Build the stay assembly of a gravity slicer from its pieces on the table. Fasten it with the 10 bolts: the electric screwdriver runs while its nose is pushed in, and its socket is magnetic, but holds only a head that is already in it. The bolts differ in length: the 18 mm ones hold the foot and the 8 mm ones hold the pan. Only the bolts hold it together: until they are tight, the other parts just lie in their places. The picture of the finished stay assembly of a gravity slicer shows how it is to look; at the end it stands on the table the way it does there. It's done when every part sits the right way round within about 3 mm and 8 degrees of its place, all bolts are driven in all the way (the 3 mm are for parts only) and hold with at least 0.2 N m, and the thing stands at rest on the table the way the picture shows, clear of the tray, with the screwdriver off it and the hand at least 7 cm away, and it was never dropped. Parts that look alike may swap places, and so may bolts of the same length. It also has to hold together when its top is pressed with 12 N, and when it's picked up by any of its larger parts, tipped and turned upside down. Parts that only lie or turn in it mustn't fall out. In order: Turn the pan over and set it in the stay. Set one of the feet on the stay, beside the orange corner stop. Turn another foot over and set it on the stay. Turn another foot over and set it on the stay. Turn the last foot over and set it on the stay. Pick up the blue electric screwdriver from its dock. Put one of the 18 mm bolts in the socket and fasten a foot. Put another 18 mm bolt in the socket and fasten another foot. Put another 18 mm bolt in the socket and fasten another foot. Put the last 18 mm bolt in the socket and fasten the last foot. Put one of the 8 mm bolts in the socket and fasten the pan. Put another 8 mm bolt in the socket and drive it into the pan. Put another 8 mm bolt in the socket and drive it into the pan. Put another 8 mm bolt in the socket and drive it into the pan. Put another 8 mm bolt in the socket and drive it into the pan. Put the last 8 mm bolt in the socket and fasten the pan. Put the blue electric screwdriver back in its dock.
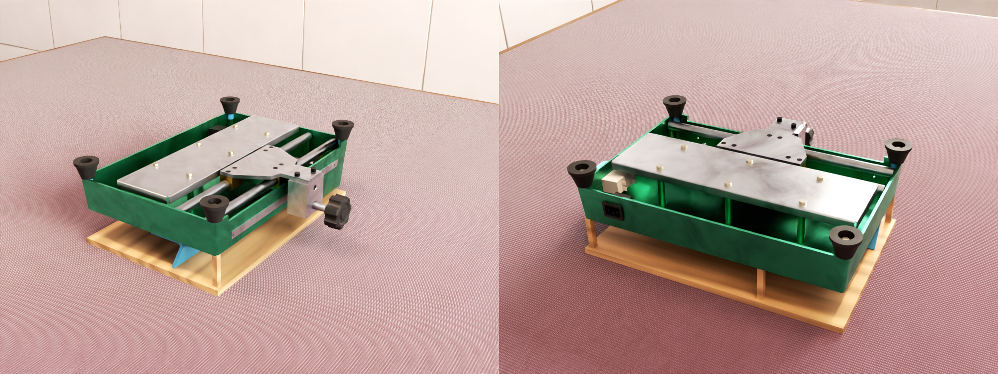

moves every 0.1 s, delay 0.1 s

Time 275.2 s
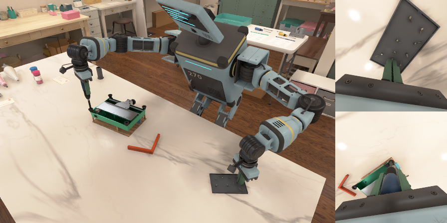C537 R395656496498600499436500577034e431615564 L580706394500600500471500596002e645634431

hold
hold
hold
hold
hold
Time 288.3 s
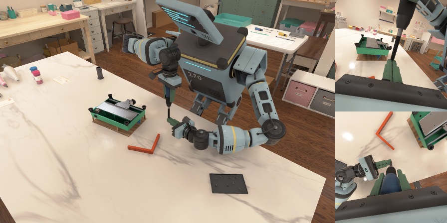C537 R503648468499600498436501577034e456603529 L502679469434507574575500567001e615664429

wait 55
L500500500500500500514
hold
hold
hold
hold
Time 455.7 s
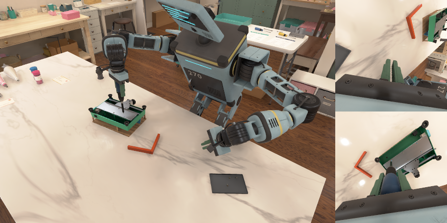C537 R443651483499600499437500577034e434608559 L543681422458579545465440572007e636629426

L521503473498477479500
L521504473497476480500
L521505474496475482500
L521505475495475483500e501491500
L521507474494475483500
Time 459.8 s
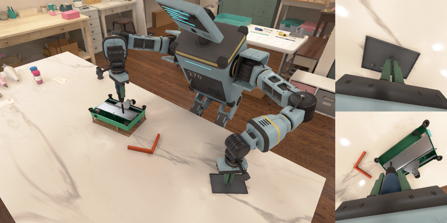C537 R443653483499600499437500577034e434609559 L565703393500600499400500494007e632627425

R500509502e498501503 L500505500500501500500e498498499
R500507502 L500505500
R500505500 L500504500
R501505500 L501504500
R501503500 L500502500
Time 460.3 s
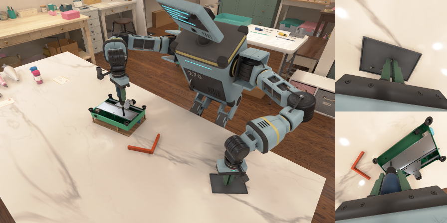C537 R443657483499600499437500577034e433611560 L565706393500600499400500496007e631627425

R500502500
hold
hold
R500502500
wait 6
R500500500
R500498499
R499497499
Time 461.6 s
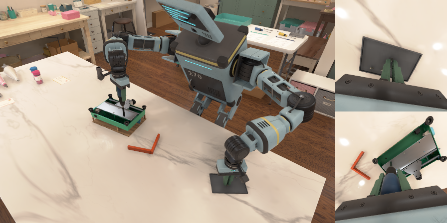C537 R443658483499600499437500577034e433611560 L565706393500600499400500496007e631627425

hold
hold
hold
R500500500
R500501500
hold
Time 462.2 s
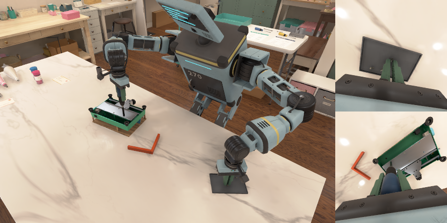C537 R443658483499600499437500577034e433611560 L565706393500600499400500496007e631627425

R499500499
R500499499
R501500499
R502500500
hold
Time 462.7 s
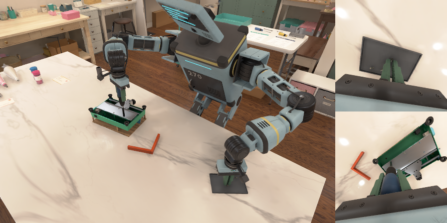C537 R443658483499600499437500577034e433611559 L565706393500600499400500496007e631627425

R501499501
R500499501
R499500501
R498500500
hold
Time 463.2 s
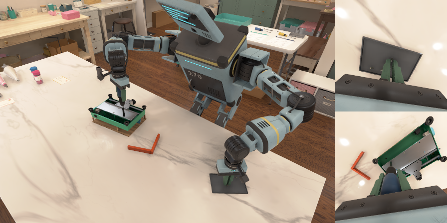C537 R443658483499600498437501577034e433611560 L565706393500600499400500496007e631627425

R499500499
R500500499
hold
R501501500
hold
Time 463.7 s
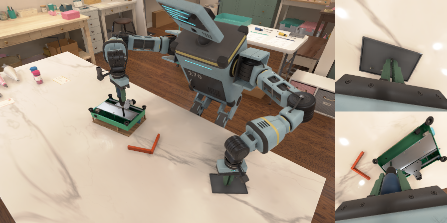C537 R443658483499600499437500577034e433611560 L565706393500600499400500496007e631627425

hold
hold
hold
hold
hold
L500501500500500500493
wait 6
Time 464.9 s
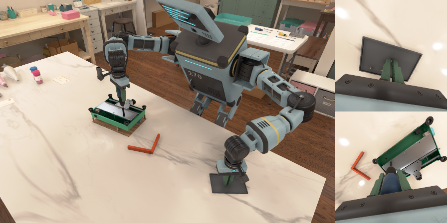C537 R443658483499600499437500577034e433611560 L565706393500600499400500496003e631627425

hold
hold
R500502500
R500503500
R500504500
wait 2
R500503500
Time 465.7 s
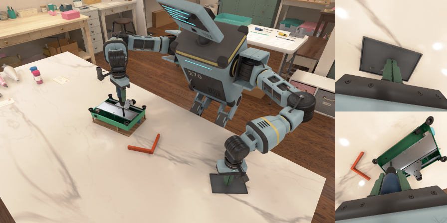C537 R443658483499600498437500577034e433612560 L565706393500600499400500496002e631627425

R500504500
hold
hold
hold
R500504500
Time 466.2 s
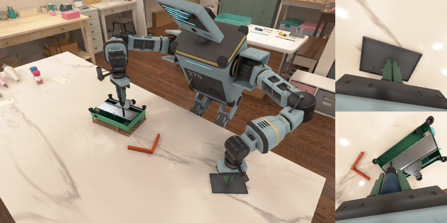C537 R443659483499600498437500577034e433612560 L565706393500600499400500496002e631627425

hold
hold
R500504499
hold
hold
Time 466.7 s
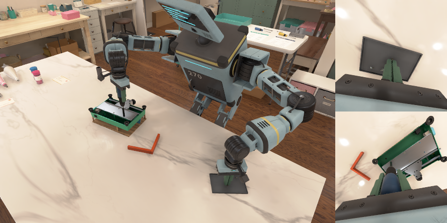C537 R443659483499600499437500577034e433612560 L565706393500600499400500496002e631627425

hold
hold
hold
hold
hold
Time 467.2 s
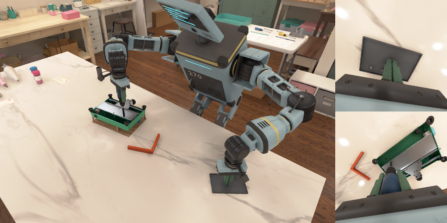C537 R443659483499600499437500577034e433612560 L565706393500600499400500496002e631627425

hold
hold
R500503500
hold
R499503500
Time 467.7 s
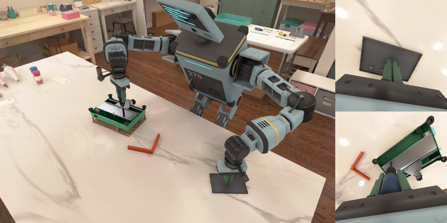C537 R443659483499600499437500577034e433612560 L565706393500600499400500496002e631627425

hold
R499504500
hold
R500504500
hold
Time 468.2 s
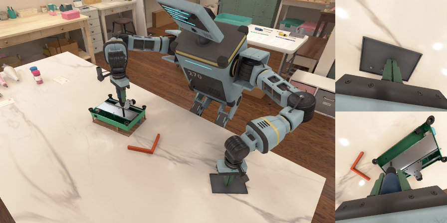C537 R443659483499600498437501577034e433612560 L565706393500600499400500496002e631627425

hold
hold
hold
hold
hold
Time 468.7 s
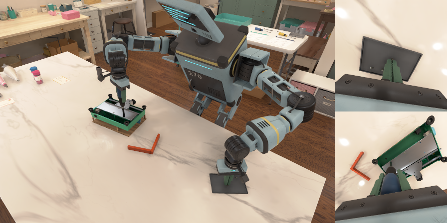C537 R443659483499600498436500577034e433612560 L565706393500600499400500496002e631627425

hold
hold
hold
hold
hold
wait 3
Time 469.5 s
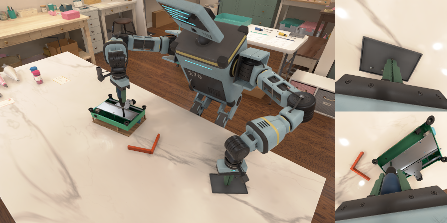C537 R443659483499600498437500577034e433612560 L565706393500600499400500496002e631627425

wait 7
R500500500 L499497500500501500500
R501495500 L500492500501502501500
R501484500 L500482500502505502500
R503469499 L500471500503508504500
R511462497 L496469507505514507500
R521465494e509479490 L490474517508520510500
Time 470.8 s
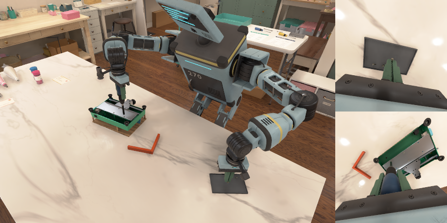C537 R443653483499600499437500577034e434609559 L564698393496600502400496503002e634626425

R533475492 L485482523508524512500
R545487490 L481490525507525513500
R550495489 L480495527507524514500
R551494487 L480494527506524516500
R548495487e518491476 L482495526505523517500
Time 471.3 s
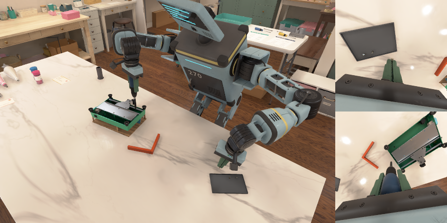C537 R463641479499600499437500577034e439602551 L556689405479596521414472543002e636625426

R547497487 L482496526504523517500
R547498488 L481495526503522518500e500505500
R548497488499499500500 L479494526502522520500
R545497489 L480495526502521521500
R539498491500500500500 L480494525501520521500
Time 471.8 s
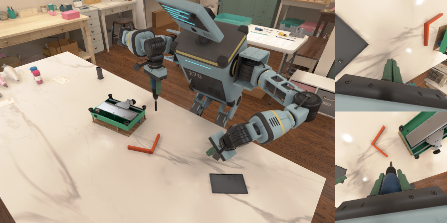C537 R489640471499600498436500577034e450597537 L546686420462583540454445570002e637629427

R528499494 L479494525500519522500
R518500497 L478495526499518523500
R509500498 L478496525498517523500
L478496524498516524500
R500499500 L478496524498515525500e492512498
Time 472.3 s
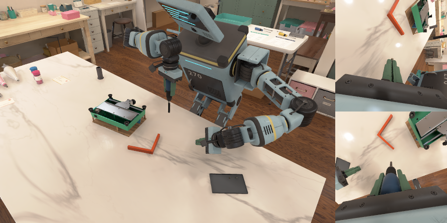C537 R503640468499600498436500577034e458596529 L535684434448565556506438578002e635635426

Re500497502 L477496526497514525500
L477495526496513526500
L477494526496512527500
L478494525496510526500
L477494525495509527500
